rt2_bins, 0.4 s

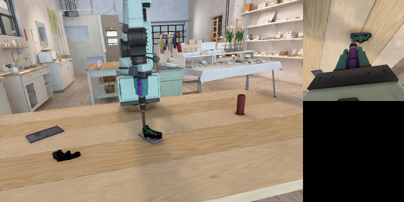R 392 -30 200, -1 1 -100, 83 56 0, 30. Camera 1149 -133 392, -94 18 -29, 20 98 -6

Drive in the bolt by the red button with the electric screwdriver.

0 128 128 127 128 128 128 200
